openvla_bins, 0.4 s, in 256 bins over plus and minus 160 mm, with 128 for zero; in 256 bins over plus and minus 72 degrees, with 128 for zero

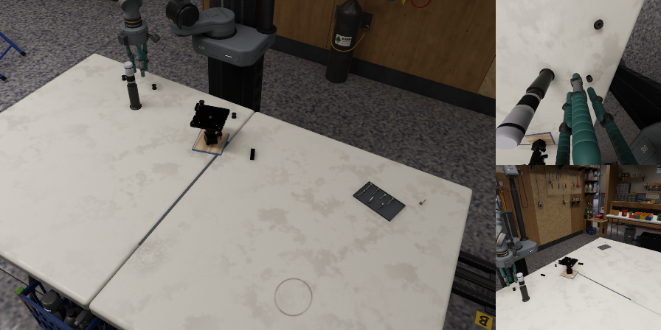R -434 -387 1751, -4 70 71, -41 -66 63, 39. Base. Camera 1098, 4 -71 -71

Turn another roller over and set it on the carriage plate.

80 116 175 128 122 122 65 128 128 128
